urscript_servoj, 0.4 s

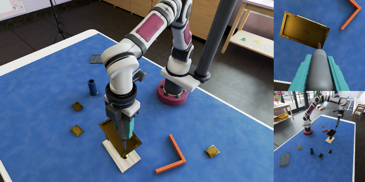R joints -12 31 66 -30 99 -23, 455 95 279, 1 0 -100, -9 100 0, 33. Camera 628 296 724, -51 -46 -73, -68 73 2
servoj([-0.2081, 0.5492, 1.1565, -0.5323, 1.7203, -0.4031])
rq_move(151)

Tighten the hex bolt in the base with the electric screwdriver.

servoj([-0.2075, 0.5471, 1.1732, -0.5250, 1.7009, -0.3960])
rq_move(255)
